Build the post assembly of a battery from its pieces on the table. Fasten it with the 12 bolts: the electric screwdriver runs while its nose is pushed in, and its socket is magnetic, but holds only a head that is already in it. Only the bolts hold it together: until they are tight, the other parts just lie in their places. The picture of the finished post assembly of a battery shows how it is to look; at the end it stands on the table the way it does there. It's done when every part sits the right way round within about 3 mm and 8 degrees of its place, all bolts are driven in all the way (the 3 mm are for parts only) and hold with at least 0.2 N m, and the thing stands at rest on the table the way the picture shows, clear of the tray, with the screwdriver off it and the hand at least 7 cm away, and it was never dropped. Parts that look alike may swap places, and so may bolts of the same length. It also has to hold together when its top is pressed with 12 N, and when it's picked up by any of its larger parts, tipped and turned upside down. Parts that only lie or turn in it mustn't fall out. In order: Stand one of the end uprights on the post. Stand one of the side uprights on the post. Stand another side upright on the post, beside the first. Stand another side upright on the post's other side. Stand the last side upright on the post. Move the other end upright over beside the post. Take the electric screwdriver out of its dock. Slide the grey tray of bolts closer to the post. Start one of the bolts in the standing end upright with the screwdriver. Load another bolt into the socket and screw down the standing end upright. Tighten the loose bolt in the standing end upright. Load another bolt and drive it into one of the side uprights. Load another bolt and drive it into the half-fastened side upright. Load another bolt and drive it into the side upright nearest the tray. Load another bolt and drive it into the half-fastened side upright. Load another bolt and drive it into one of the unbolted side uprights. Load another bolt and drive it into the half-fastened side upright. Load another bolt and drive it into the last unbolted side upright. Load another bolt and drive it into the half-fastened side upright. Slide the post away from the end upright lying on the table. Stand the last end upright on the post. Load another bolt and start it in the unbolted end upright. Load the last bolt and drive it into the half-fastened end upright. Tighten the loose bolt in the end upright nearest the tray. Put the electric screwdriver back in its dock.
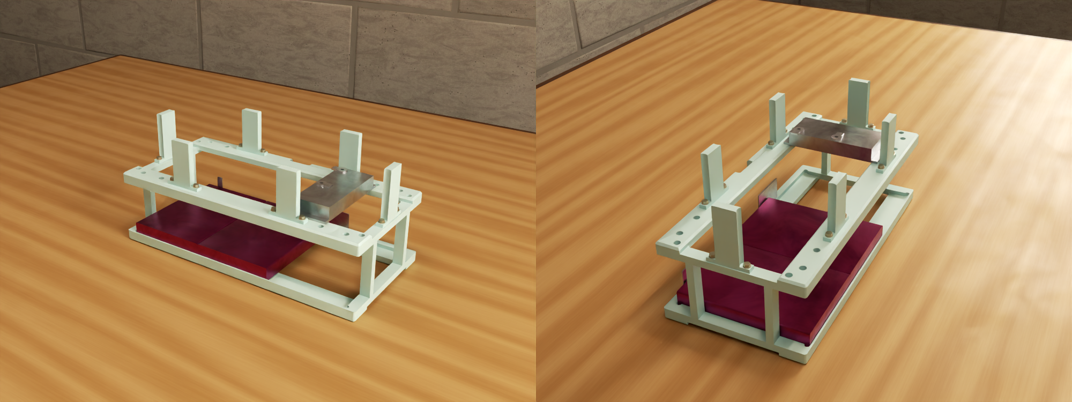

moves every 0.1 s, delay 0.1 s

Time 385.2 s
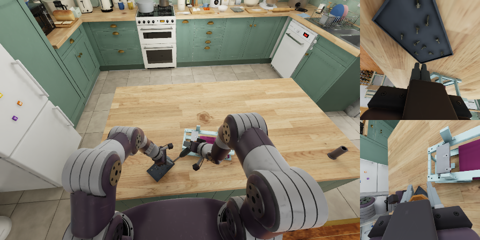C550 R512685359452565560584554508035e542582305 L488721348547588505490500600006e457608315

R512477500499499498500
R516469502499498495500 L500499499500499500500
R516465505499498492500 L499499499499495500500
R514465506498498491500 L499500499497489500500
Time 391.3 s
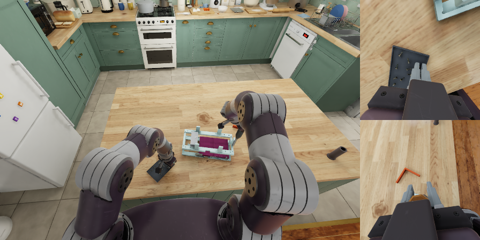C550 R590664372562576519529501404035e550571311 L484727346504600505581500441006e473607313

hold
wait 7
L499500499500501500500
L499501500500503499500
L499502500500505499500
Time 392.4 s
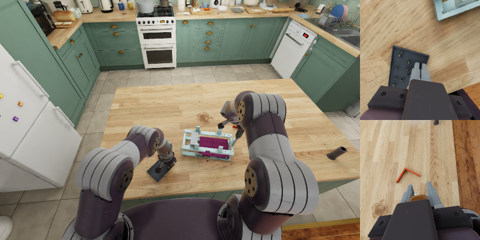C550 R590664372562576519529501404035e550571311 L484727346504600505581500441006e473607314

L499503500500505500500
L500503499500504500500
L500503499
L499502499
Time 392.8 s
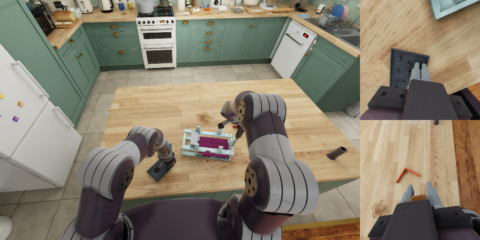C550 R590664372562576519529501404035e550571311 L484728346505600504576499436006e472609314

L499501499
L499501499
L499501499
L499501499
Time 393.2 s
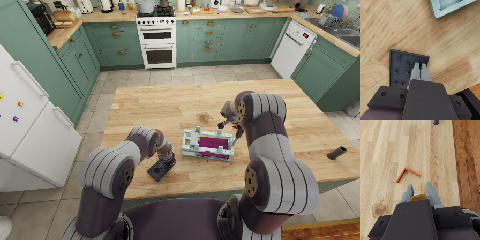C550 R590664372562576519529501404035e550571311 L484729346505600504576499435006e472610314

hold
L500500499
L500501499
L499499499
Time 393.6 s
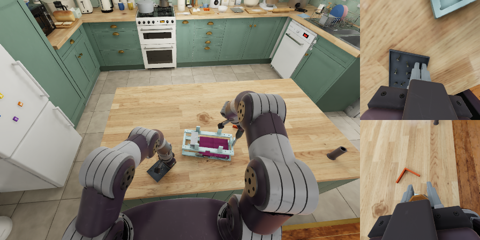C550 R590664372562576519529501404035e550571312 L484730347505600504576499435006e472610314

hold
hold
hold
hold
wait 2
